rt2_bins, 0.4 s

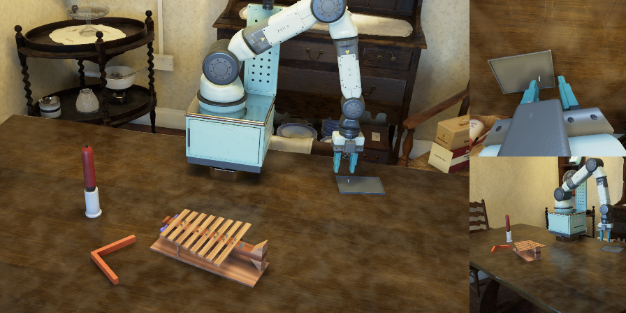R 0 384 62, 5 1 -100, 24 -97 0, 42. Camera 1684 339 1072, -84 -16 -51, -21 98 4

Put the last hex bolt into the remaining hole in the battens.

0 113 140 109 128 128 112 142
